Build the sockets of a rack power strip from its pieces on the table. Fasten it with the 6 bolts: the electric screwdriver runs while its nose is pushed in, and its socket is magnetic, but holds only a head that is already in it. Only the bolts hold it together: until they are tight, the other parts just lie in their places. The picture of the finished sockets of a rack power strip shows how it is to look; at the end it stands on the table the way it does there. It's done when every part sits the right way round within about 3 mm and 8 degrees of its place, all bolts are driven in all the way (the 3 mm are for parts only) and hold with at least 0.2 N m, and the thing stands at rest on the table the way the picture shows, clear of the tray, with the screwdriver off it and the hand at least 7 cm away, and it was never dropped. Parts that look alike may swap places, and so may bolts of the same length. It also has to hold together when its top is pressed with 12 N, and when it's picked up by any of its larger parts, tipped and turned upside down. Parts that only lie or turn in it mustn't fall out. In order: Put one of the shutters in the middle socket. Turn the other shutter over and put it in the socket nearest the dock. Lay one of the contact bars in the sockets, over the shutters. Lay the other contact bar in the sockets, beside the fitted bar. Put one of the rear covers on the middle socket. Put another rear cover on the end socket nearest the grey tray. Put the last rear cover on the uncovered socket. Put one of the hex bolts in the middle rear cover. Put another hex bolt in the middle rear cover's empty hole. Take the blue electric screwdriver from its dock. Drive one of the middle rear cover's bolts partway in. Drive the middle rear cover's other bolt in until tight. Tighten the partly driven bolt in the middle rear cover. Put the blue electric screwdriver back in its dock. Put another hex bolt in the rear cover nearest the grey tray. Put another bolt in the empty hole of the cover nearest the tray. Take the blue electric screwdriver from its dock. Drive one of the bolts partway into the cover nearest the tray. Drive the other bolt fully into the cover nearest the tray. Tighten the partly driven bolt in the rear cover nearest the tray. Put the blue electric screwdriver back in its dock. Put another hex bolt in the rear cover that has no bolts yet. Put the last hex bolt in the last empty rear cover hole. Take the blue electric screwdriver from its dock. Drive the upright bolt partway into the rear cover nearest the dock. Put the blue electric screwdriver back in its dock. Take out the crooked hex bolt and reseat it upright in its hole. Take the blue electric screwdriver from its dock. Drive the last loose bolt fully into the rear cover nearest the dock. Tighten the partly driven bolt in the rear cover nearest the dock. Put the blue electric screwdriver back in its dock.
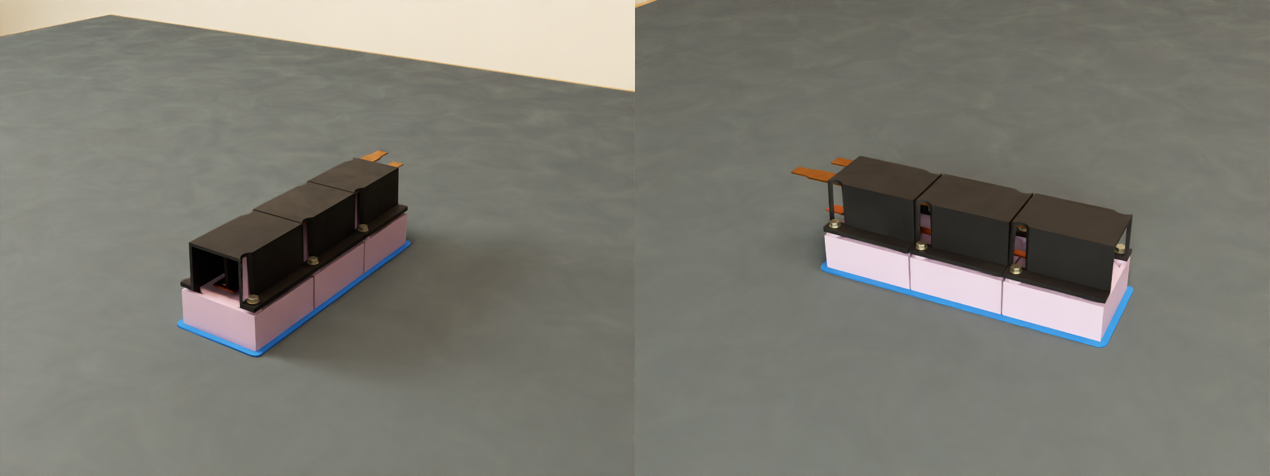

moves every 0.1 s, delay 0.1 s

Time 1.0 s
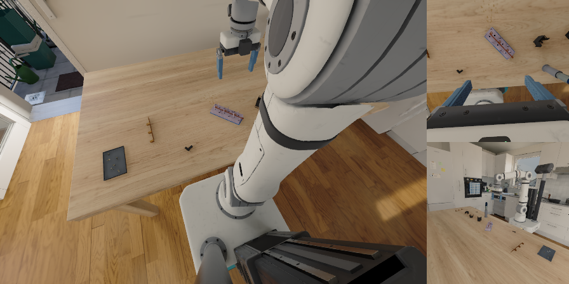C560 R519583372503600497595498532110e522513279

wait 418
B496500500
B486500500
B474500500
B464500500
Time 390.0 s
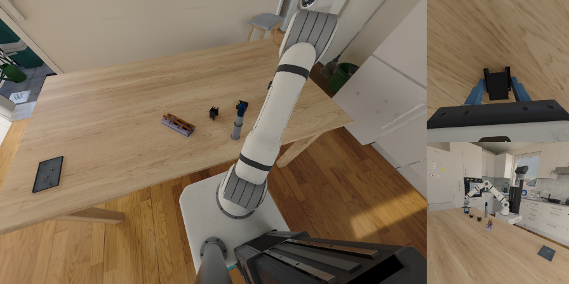C560 R586658412497600500452499412051e553544345

R500499500500500500495
R500500500500500500495
R500500500500500500495
R500500500500500500495
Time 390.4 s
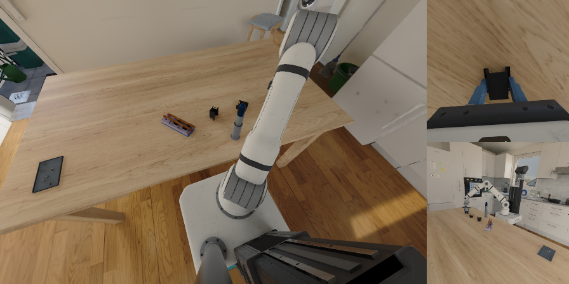C560 R586658412497600500452499412041e553544345

R500500500500500500495
R500500500500500500495
hold
R500500500500500500495
hold
hold
R500500500500500500504
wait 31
R500498500
R500495499
R498491499
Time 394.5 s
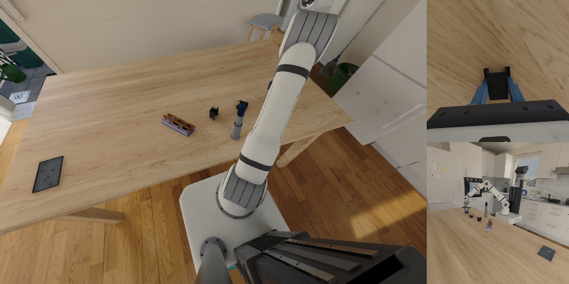C560 R586658412497600500452499412037e553544345

R495487498
R486485495
R476485491500501500500
R465485489
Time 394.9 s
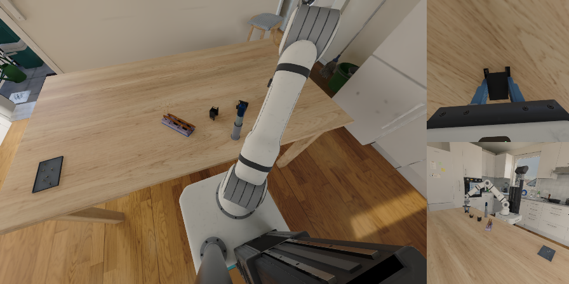C560 R583653411497600500452499412037e551541342

R457486487
R453488486
R453490485
R452491484499501501500
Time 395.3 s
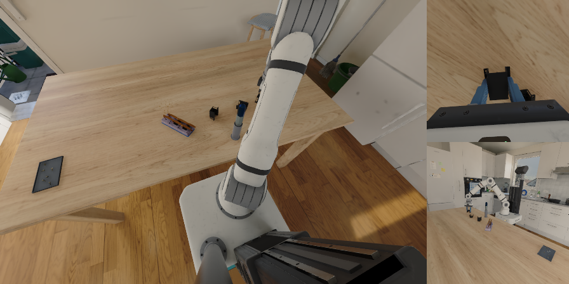C560 R566647406497600501451500413037e541533336

R451490485
R450490485500501500500
R450490485
R450490485500501501500
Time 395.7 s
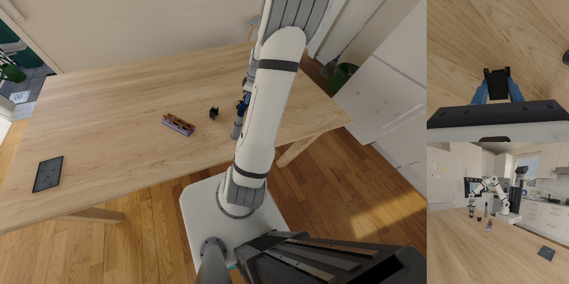C560 R545643399497600501450499413037e531527329

R451491485
R451493485
R450495485
R451496485500501500500
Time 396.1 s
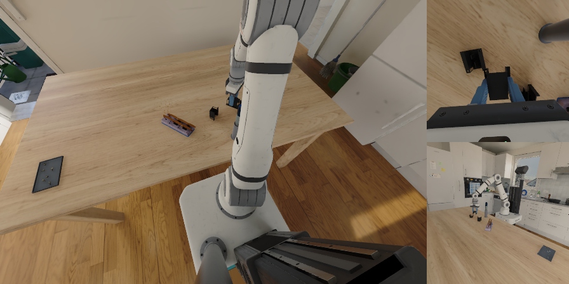C560 R524640393497600501449499414037e522523322

R453496486
R453496486
R452497485
R451497485500501501500
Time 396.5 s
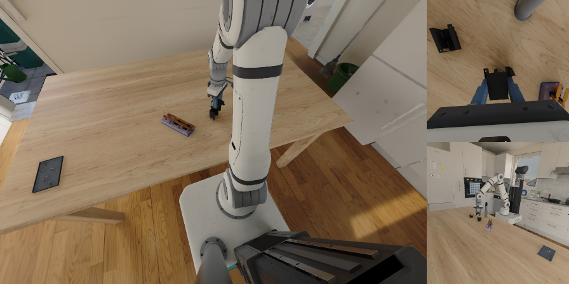C560 R503638387498600501448500414037e515521317

R451497486
R451498485
R451499484
R451500484500501500500
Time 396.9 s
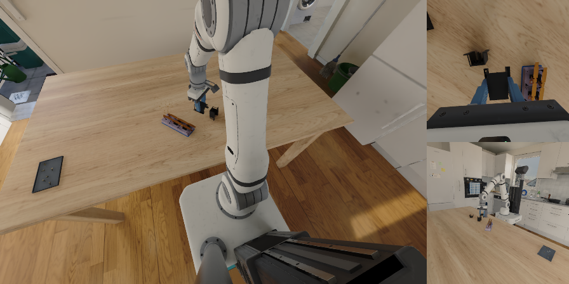C560 R483637381497600501448500415037e508520314

R452501484
R455503485
R459505487500501501500
R469508491
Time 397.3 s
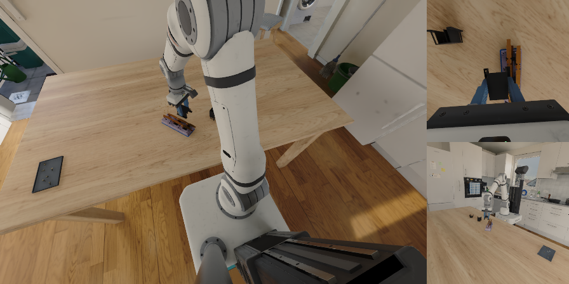C560 R462638374498600502447500415037e500522313

R480509495
R490508498
R496506500
R499503500
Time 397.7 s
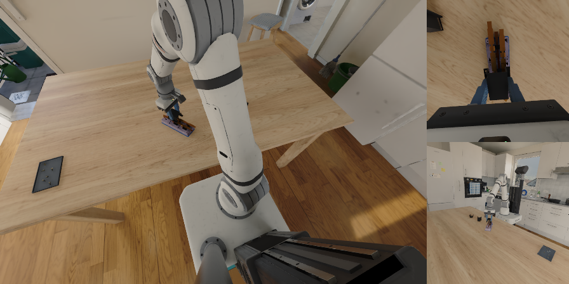C560 R453641371497600502446500416037e495524315

hold
hold
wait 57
R500501500
R500503498500500499500
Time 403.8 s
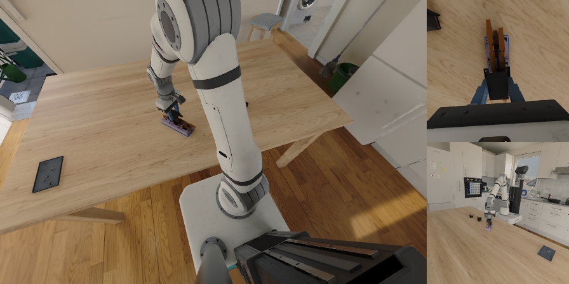C560 R452642371497600502446500416037e494524315

R500505497501501498500
R500504497
hold
hold
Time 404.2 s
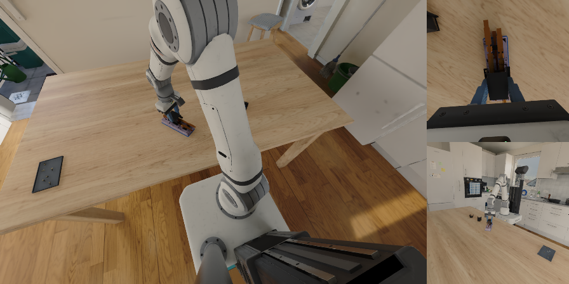C560 R452644370499600503445501416037e493524315

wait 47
R500501500
R500506500e501508499
R500513500e501515499
R500515500e501517499
